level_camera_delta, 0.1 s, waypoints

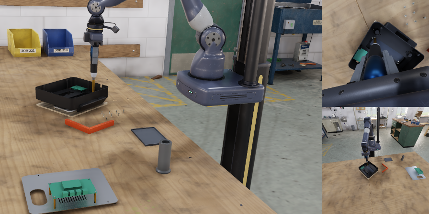R -247 471 1863, -2 100 -1, 31 0 -95, 35. Base. Camera 664, 3 33 94, 100 -8 0

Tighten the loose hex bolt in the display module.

R500504500500500500465 B500500500
